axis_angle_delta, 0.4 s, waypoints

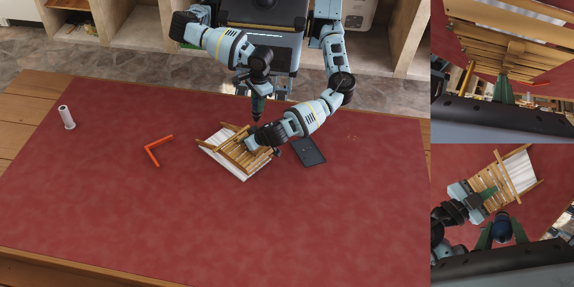R 476 37 260, 0 0 -100, -77 -64 0, 36. L 529 -1 117, -41 -59 -70, 83 -56 -1, 0. Base. Camera 1561 153 1241, -65 -17 -74, -22 97 -3

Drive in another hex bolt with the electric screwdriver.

right position: -0.3 -0.3 2.3; rotation: 0.70 0.70 0.13 0.1; gripper: 2.6
left position: 0.0 0.0 0.0; rotation: 0.87 0.33 -0.36 0.1
